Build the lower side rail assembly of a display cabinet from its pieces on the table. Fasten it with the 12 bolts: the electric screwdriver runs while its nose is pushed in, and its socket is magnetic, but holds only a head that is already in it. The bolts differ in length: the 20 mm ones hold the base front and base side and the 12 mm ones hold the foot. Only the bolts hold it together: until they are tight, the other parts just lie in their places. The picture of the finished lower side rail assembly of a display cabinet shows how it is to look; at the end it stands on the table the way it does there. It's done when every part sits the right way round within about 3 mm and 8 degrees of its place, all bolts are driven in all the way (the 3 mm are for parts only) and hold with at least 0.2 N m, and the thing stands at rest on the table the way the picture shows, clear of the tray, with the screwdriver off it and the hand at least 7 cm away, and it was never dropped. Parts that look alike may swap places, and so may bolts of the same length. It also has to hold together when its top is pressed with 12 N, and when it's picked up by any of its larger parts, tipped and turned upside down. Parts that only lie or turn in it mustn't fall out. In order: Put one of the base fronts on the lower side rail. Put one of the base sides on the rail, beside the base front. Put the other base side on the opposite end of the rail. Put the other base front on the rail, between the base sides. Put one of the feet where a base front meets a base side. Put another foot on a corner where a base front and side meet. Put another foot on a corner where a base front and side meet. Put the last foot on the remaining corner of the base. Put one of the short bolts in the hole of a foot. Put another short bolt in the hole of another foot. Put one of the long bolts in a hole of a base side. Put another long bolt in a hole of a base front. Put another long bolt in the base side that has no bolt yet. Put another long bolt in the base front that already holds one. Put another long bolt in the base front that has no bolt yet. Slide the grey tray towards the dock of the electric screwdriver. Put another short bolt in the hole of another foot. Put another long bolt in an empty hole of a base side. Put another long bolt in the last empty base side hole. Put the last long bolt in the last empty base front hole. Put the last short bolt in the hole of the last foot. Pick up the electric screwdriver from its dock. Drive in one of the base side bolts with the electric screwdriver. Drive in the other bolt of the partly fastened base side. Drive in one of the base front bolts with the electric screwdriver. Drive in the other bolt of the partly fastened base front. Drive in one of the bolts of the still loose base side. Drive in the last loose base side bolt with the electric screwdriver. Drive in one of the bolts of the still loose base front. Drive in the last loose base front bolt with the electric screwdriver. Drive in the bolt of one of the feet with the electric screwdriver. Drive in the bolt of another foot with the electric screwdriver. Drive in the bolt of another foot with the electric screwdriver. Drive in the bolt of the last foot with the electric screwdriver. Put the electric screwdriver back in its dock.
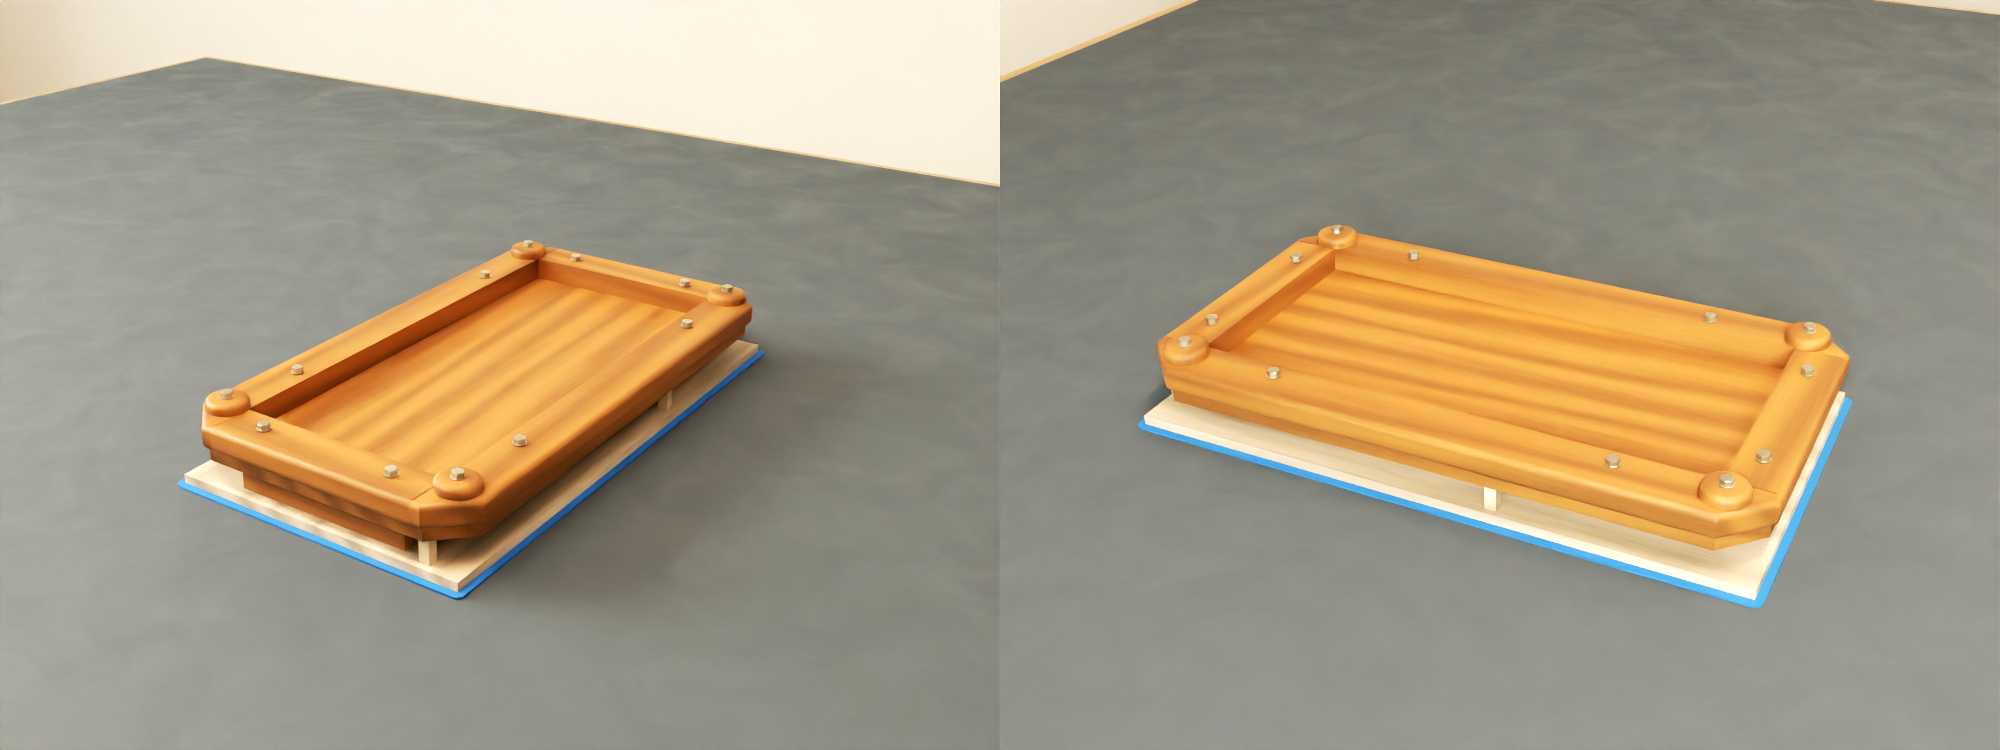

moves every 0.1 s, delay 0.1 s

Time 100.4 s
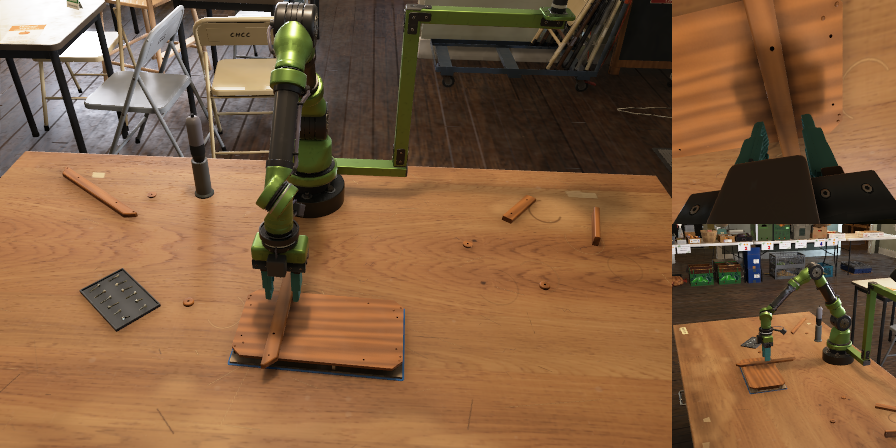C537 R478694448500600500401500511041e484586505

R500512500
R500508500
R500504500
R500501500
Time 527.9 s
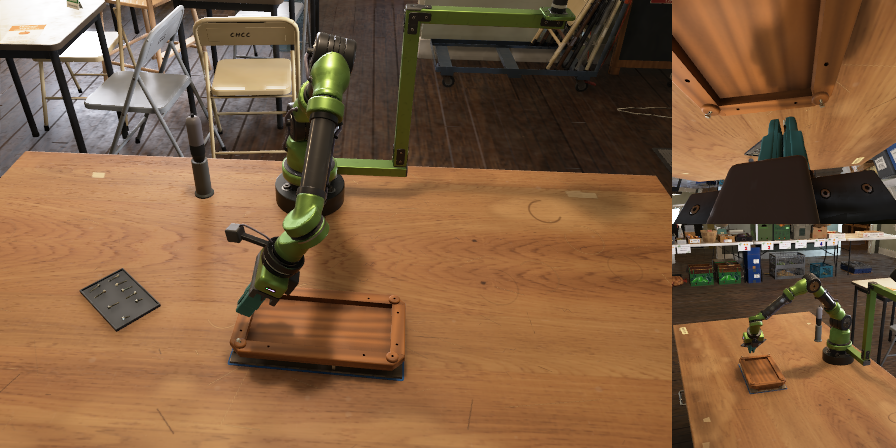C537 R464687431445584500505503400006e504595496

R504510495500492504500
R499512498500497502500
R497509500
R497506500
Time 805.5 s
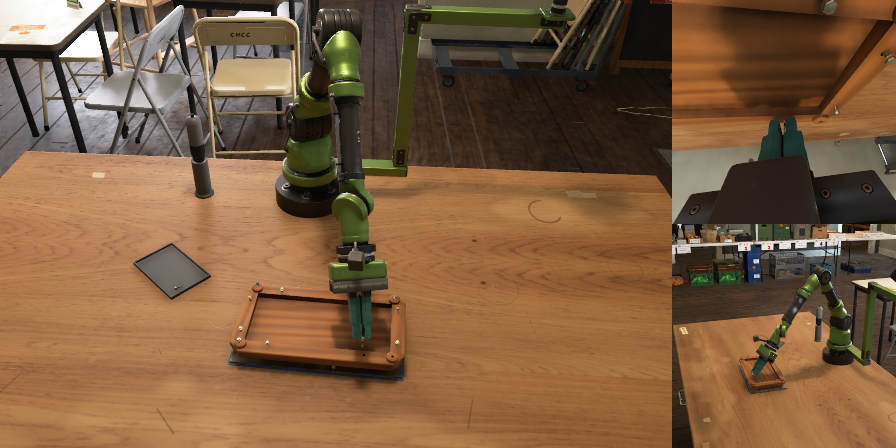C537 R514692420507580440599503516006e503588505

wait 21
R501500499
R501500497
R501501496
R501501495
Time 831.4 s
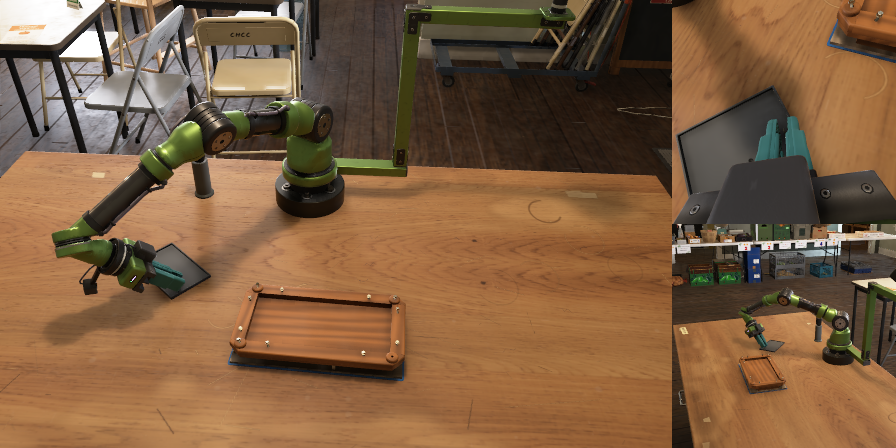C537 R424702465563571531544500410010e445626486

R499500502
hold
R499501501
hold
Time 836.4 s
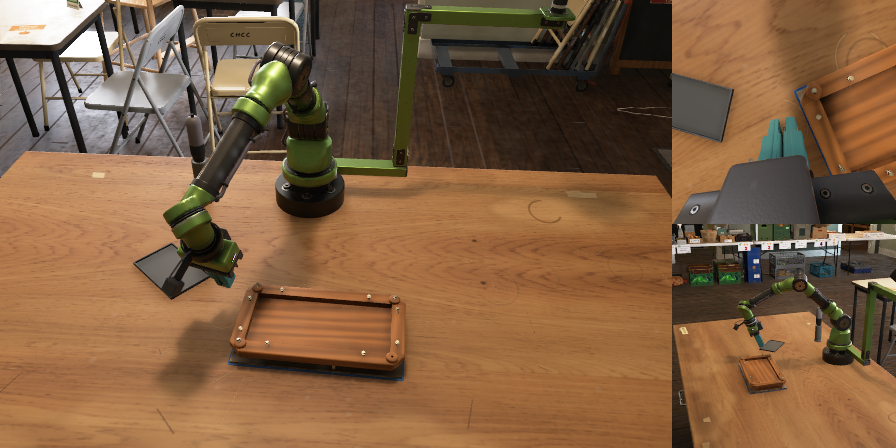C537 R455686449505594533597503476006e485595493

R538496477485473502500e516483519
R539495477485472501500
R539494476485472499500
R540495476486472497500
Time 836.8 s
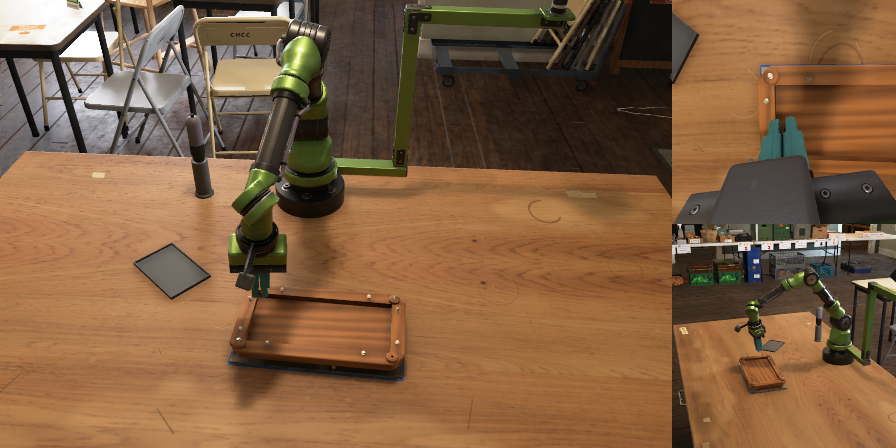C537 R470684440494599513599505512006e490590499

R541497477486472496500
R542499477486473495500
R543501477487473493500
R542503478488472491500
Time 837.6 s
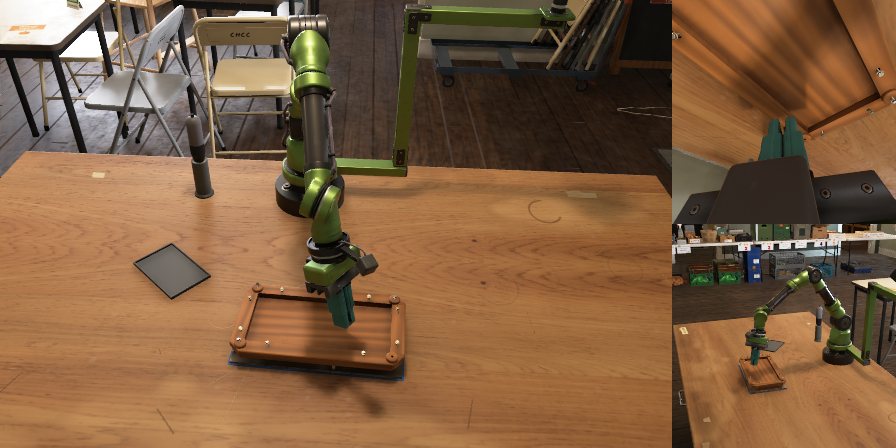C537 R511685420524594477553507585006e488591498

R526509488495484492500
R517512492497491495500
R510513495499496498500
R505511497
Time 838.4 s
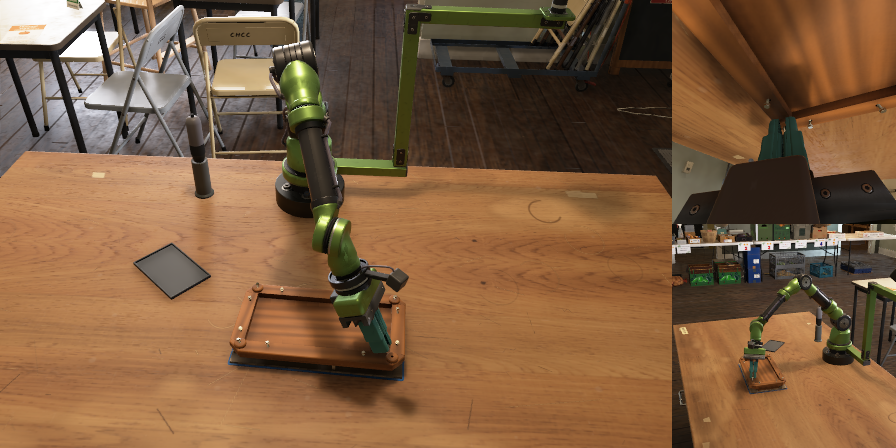C537 R523692415539590478534508594006e484597491

hold
hold
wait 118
R500500500501500499500
R502501499505500497500
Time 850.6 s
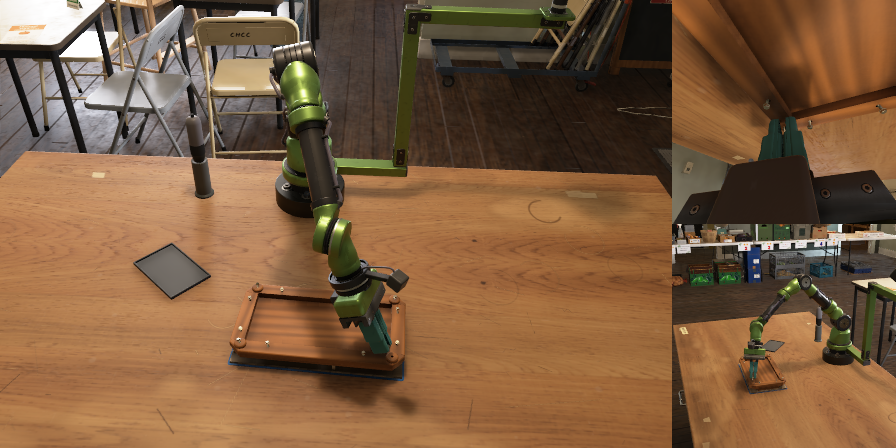C537 R523692415539590478535508594006e484598490

R504501498509501496500
R504501498511502496500
R504501498510502496500
R504501498506501497500
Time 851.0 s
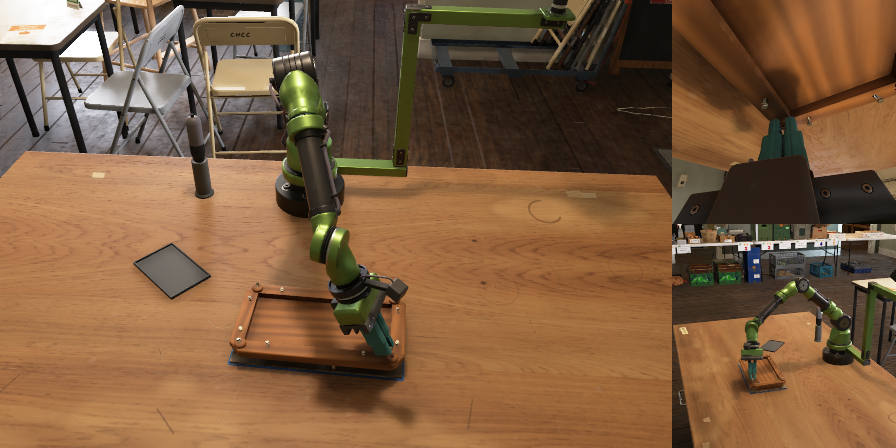C537 R524693415543590490536493593006e485603486

R503501499
R502502499
hold
R500501500
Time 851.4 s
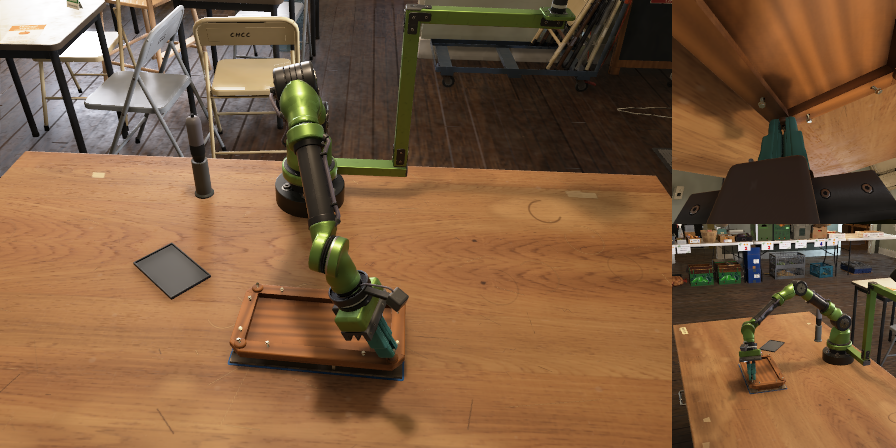C537 R525693414545589493537489592006e485604485

hold
R500501500
R500502500
hold
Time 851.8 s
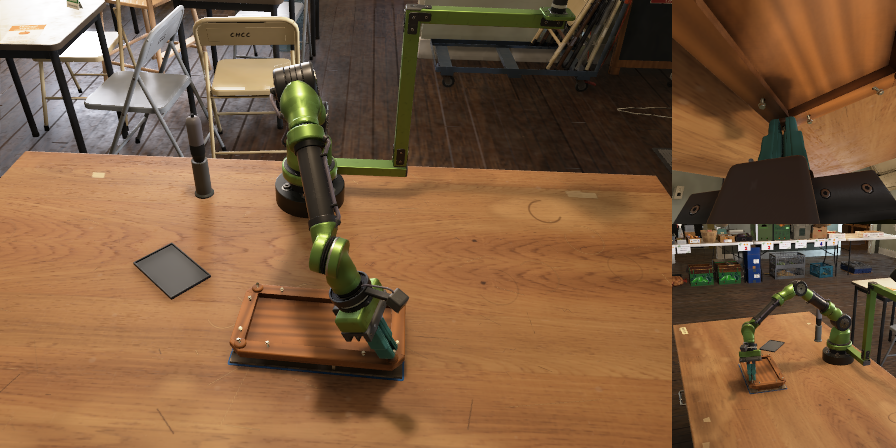C537 R525694414545589492537489592006e485604485

R501501501
hold
hold
hold
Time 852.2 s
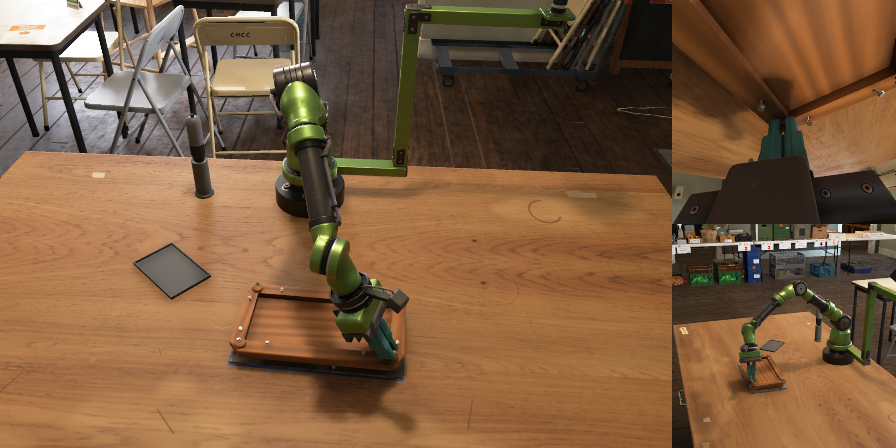C537 R526694414545589492537489592006e485604485

R500501500
hold
hold
hold
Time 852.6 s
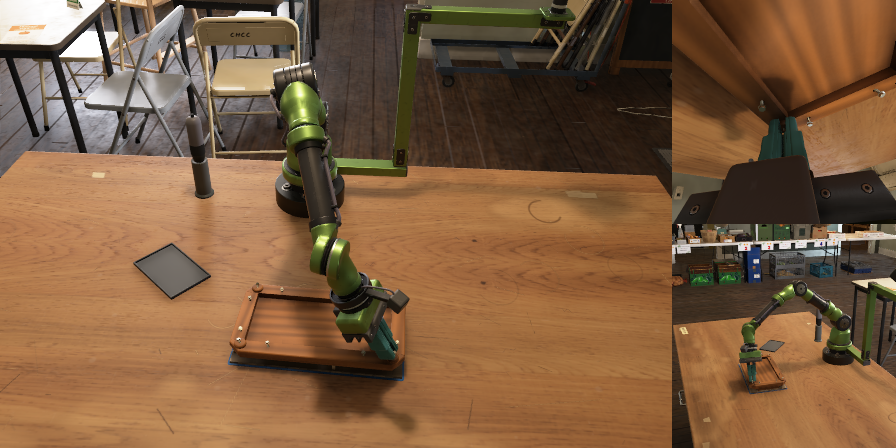C537 R526694414545589492537489592006e485605485

hold
hold
hold
hold
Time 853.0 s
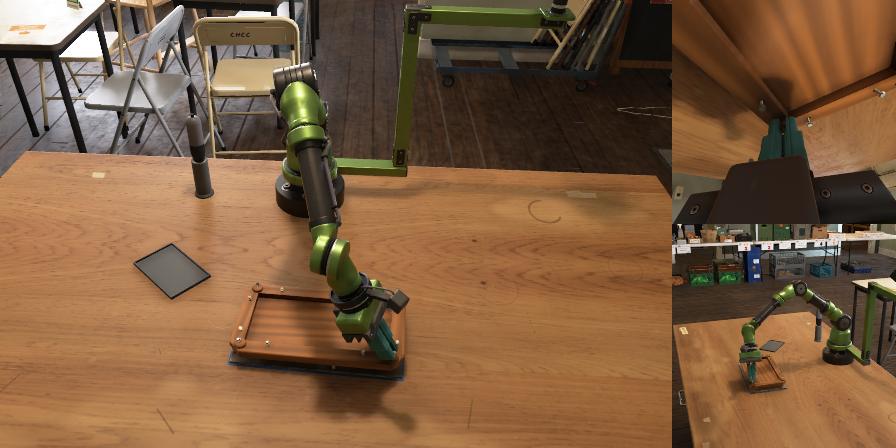C537 R526694414545589492537489592006e485605485

hold
hold
hold
hold
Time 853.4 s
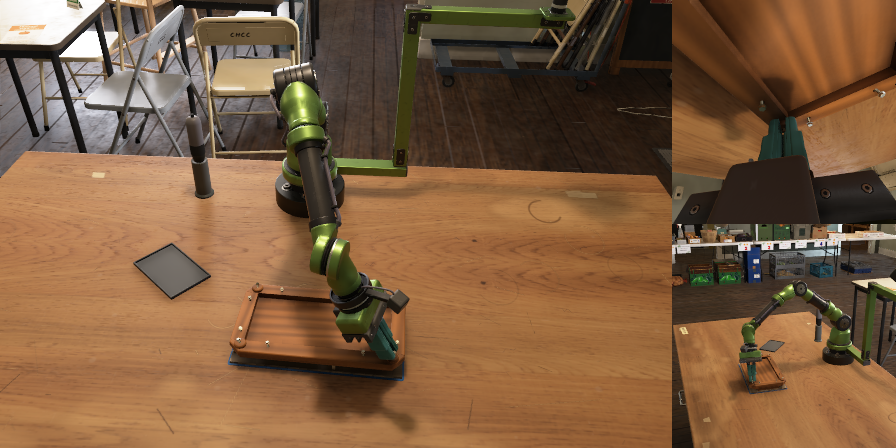C537 R526694414545589492537489592006e485605485

hold
hold
hold
hold
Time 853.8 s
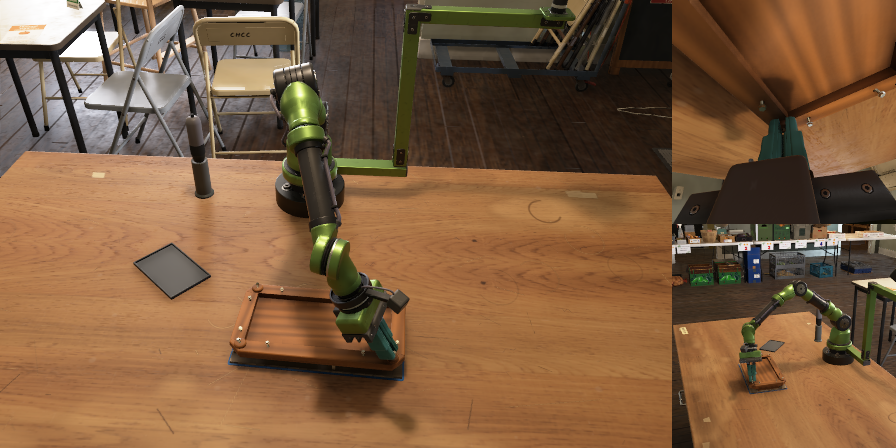C537 R526694414545589492537489592006e485605485

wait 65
R500500500500500500514
R500500500500500500505
hold
hold
hold
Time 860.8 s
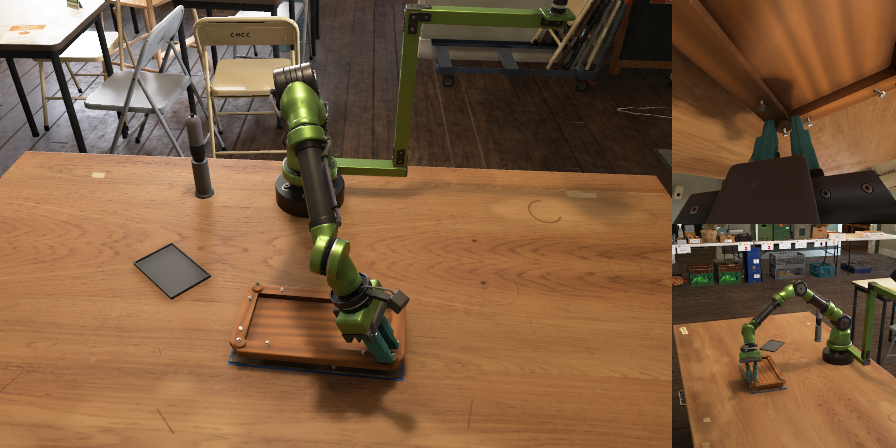C537 R526694414545589492537489592020e485605485

hold
R500498501
R497489502
R491481504500500501503
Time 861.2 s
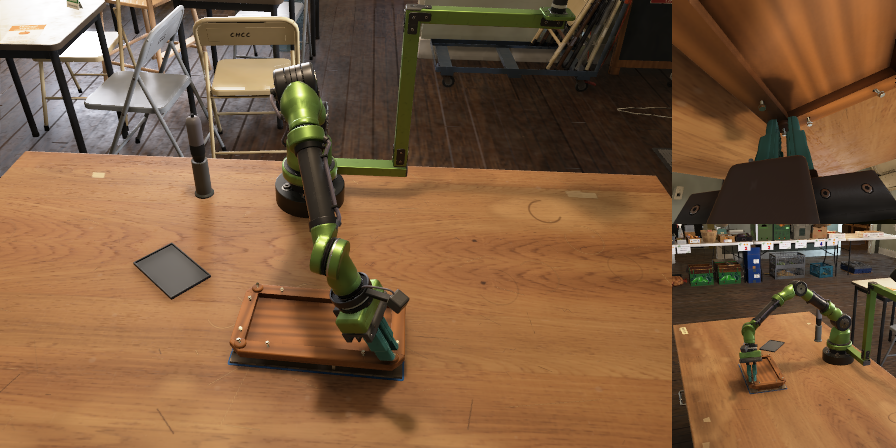C537 R526694414545589492537489592011e485604485

R477481511500500502500
R464485520501500503507
R457488524502501503500
R455490525502501504510
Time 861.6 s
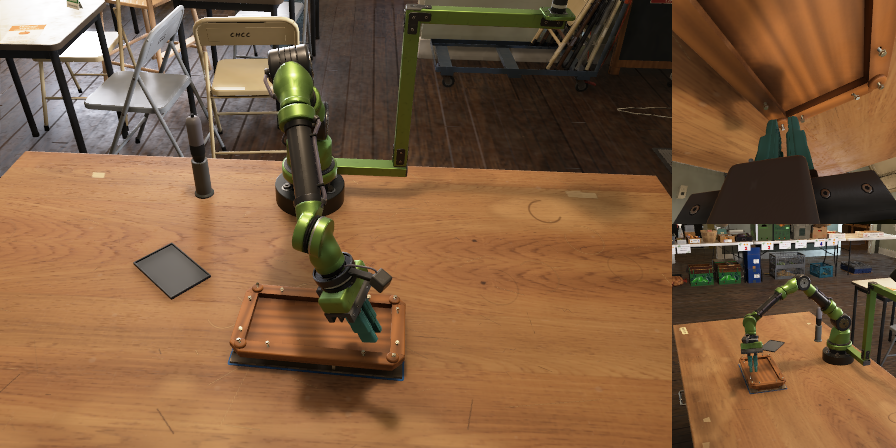C537 R513686421542591493537490592017e480595494

R454491526501500504500e485484522
R453491526501500504504
R454491527502500504500
R456491529502500504504
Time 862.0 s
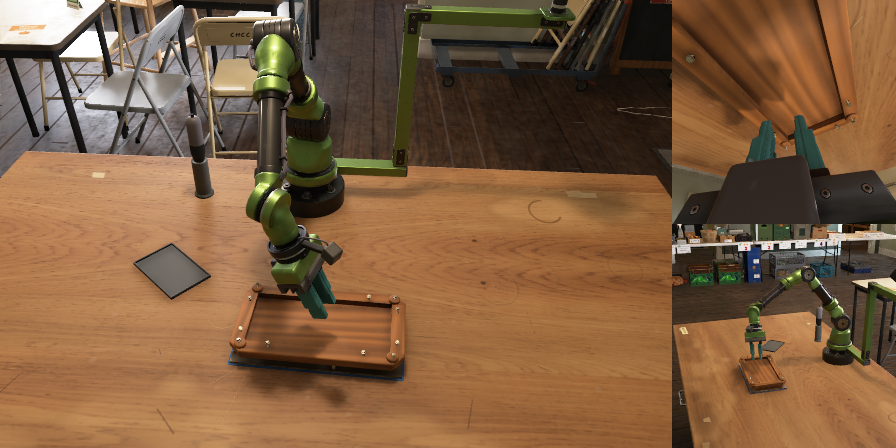C537 R492681432536593493539491592025e474588504

R460491534502500505500
R463490538502500505504
R465490540502500505500
R465490541502501505504
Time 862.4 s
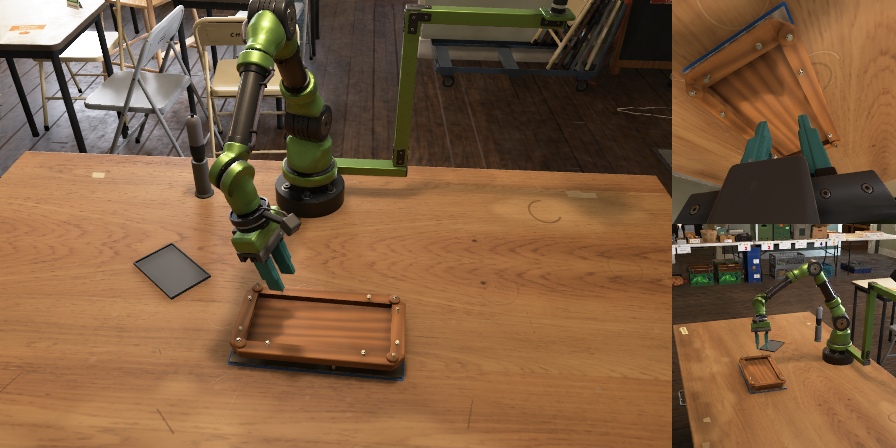C537 R474677447530595495540492591033e474582516

R465489540502501504500
R465489540502500505506
R464489538503500506500
R462487536503500506505
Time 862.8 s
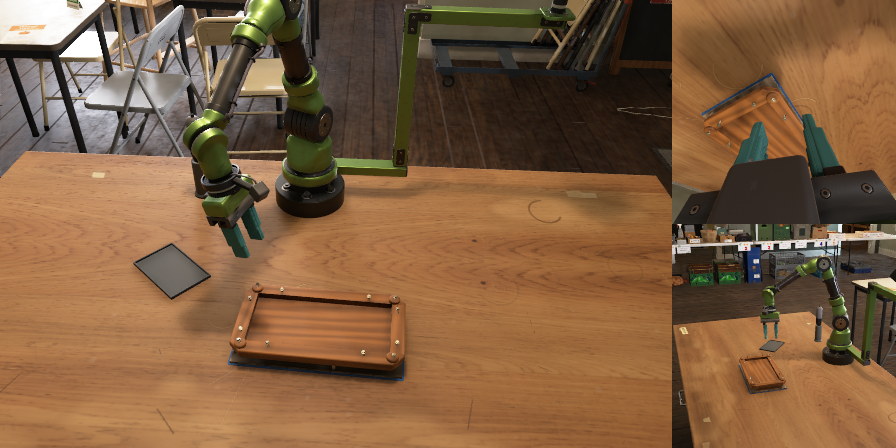C537 R458672464522597497541493591043e476577527

R460485534503501506500
R459484533503501506506
R459485534502500507500
R461485536502500507506
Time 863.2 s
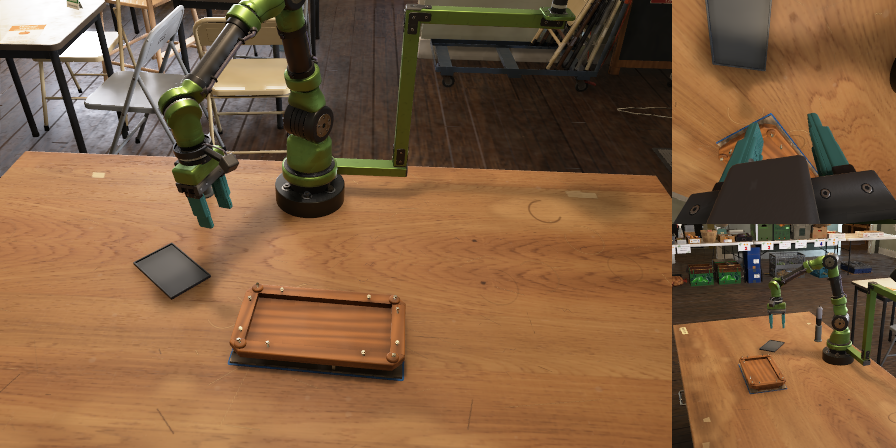C537 R440666479513599500543494590054e477576535

R463485538503501507500
R465485539503501507504
R471484541503501507500
R477483544503501507500
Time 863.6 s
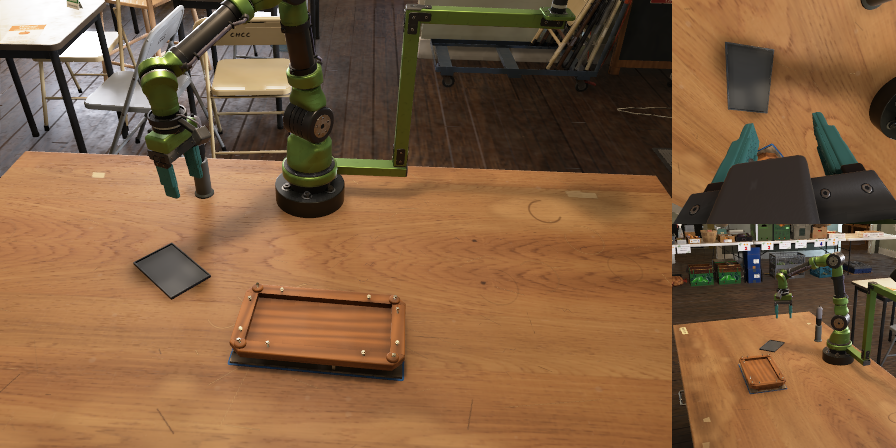C537 R425660494504600502544496590064e479575539

R485484547503501507500
R493484550503501507500
R498484551503500507500
R502484551503500506500
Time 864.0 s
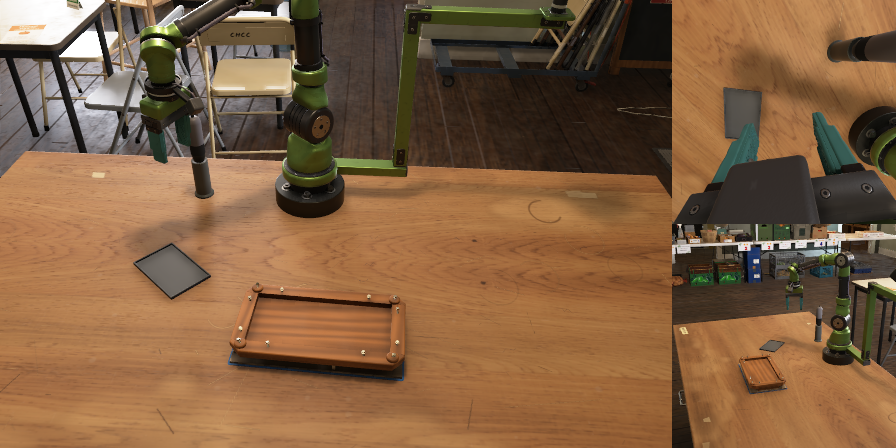C537 R418652514493600506546498589064e487574548

R508484550503501506500e535505520
R514484548503501507500
R516490544503501507500e536512526
R513499538503501505500
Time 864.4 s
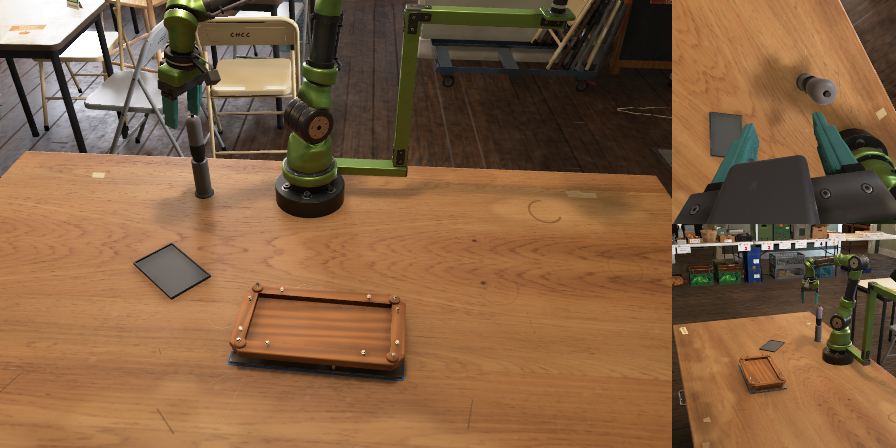C537 R421645539481598510547500588064e506578562

R506515525502500503500
R499528513
R495529506
R494524503
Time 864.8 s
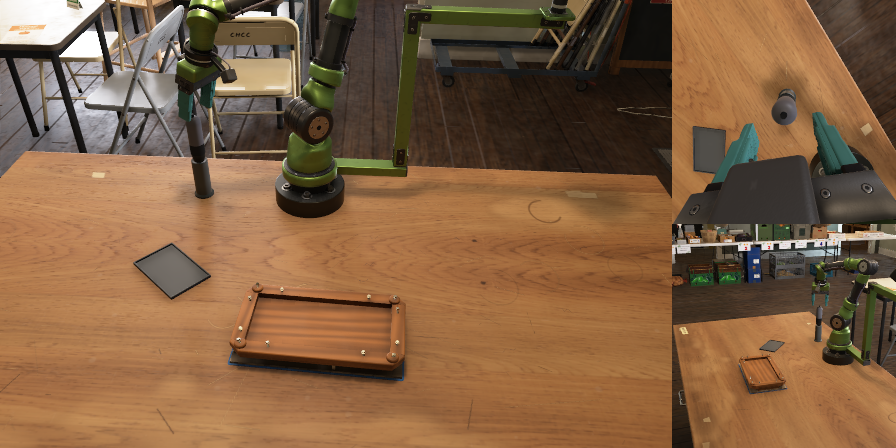C537 R422653549477597512547500588064e507579563

R496518502
R498513501
R498508501
R499504500
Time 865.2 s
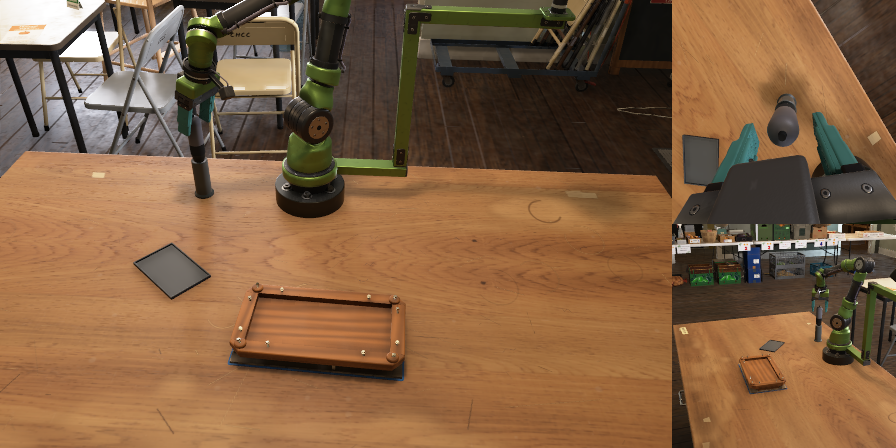C537 R421660550478597512547500588064e505578562

hold
R499500500
R499500500
R500500500
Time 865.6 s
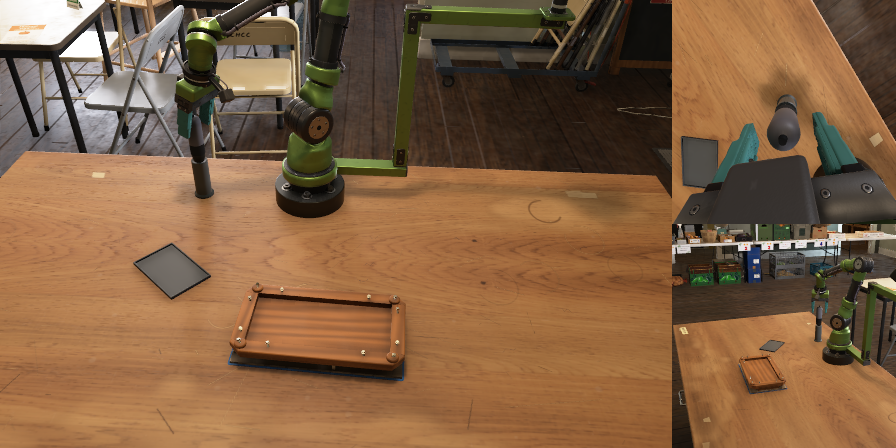C537 R420661550477597512547500588064e504578561

hold
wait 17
R499503500500501500500
R498506501
R498509502
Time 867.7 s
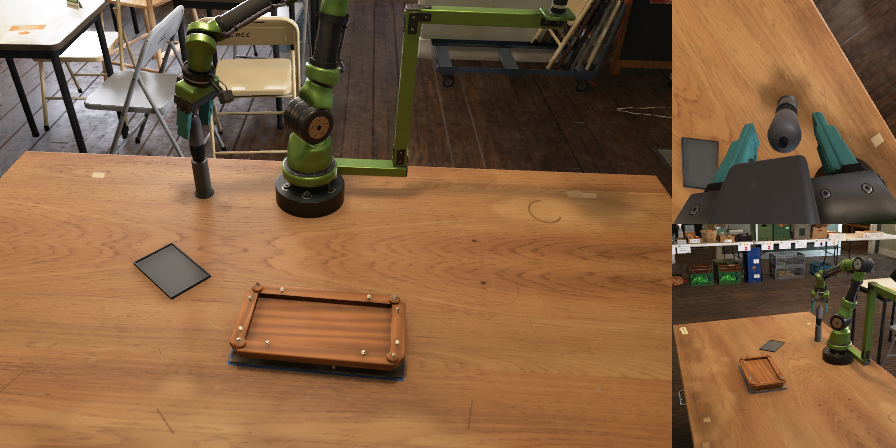C537 R420662550478597512548500588064e503577561

R498510502
R499508501
R499505500
R499503500
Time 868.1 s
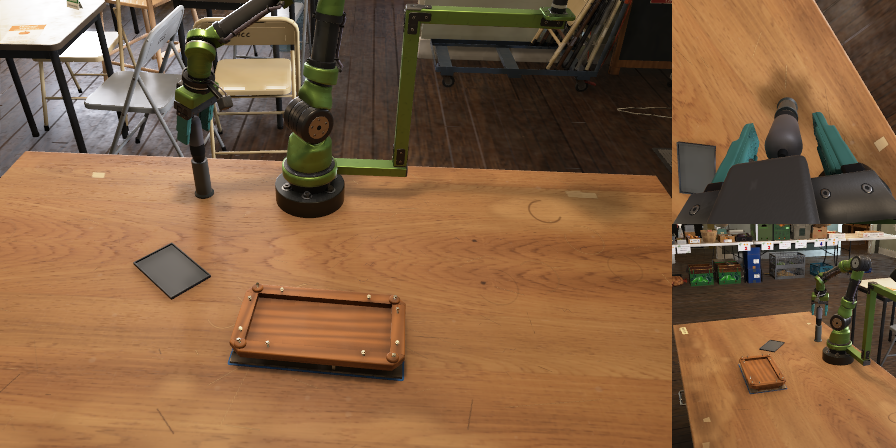C537 R419665551478597512548500588064e501577559

R499502500
R500501500
hold
R500500500500500500460
R500500500500500500460
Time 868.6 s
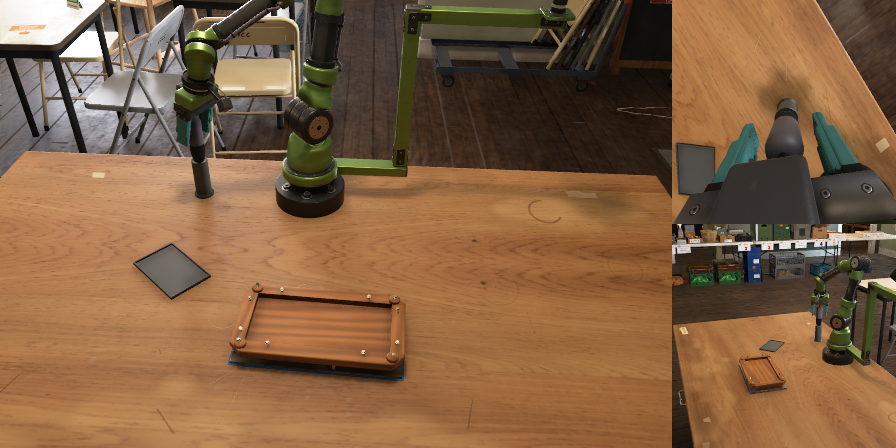C537 R419666551478597512548500588064e500577559

R500500500500500500460
R500500500500500500460
R500500500500500500460
R500500500500500500490
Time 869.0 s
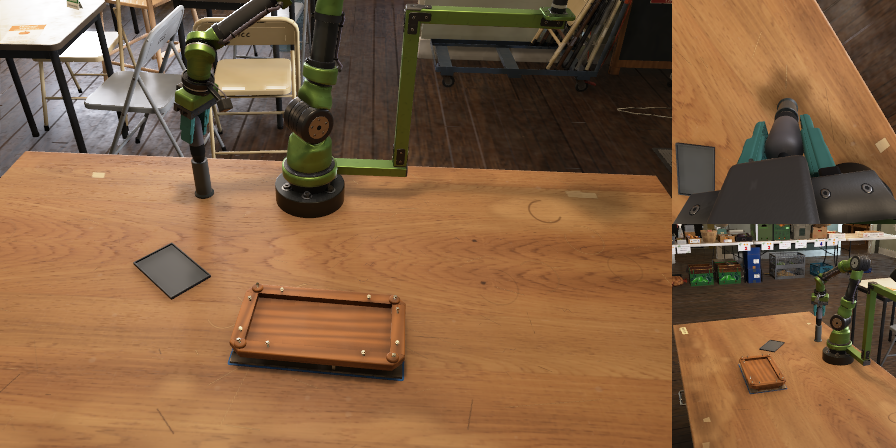C537 R419666551478597512548500588036e500577559

R500500500500500500490
R500500500500500500490
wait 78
R500497500
R500487500
R500476500
R499468500
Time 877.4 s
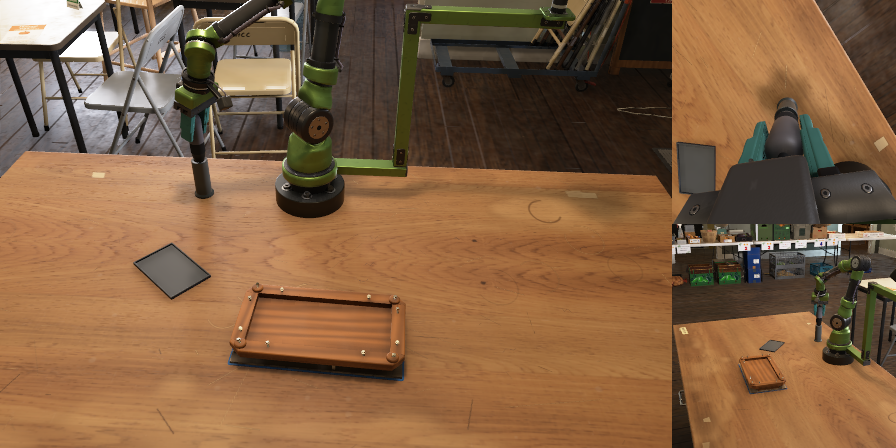C537 R419662551478597512548500588036e503577561

R499464500
R499461500
R498459498501499501500
R496459490500496501500
